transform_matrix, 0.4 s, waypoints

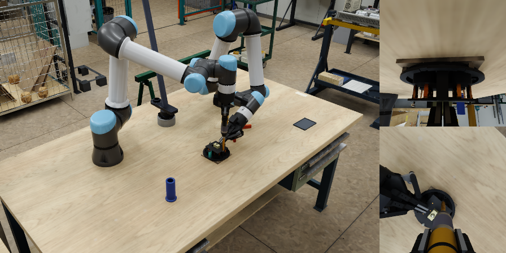R 446 -25 220, -1 2 -100, 64 -76 -2, 30. L 404 23 71, -2 -85 -53, 100 -2 0, 2. Camera 1393 -1133 1067, -62 59 -52, 68 73 0
right matrix: 0.765 0.644 -0.013 0.446 0.644 -0.765 0.016 -0.025 0.000 -0.021 -1.000 0.220; gripper: 0.030
left matrix: 0.008 1.000 -0.020 0.404 0.526 -0.021 -0.850 0.023 -0.850 -0.004 -0.526 0.071; gripper: 0.002

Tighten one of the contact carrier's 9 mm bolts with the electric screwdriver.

right matrix: 0.765 0.644 -0.004 0.445 0.644 -0.765 0.011 -0.024 0.004 -0.011 -1.000 0.220; gripper: 0.000
left matrix: 0.008 1.000 -0.019 0.404 0.531 -0.021 -0.847 0.023 -0.848 -0.004 -0.531 0.069; gripper: 0.003
